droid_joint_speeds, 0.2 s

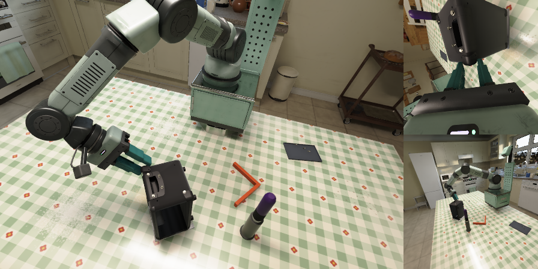R joints 13 59 -21 74 45 93 101, 487 -132 203, -24 68 -69, 43 -57 -70, 31. Camera 764 76 651, -70 -14 -70, -28 95 9

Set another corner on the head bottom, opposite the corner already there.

[-0.01, 0.02, 0.01, 0.00, 0.01, -0.03, 0.00, 0.70]
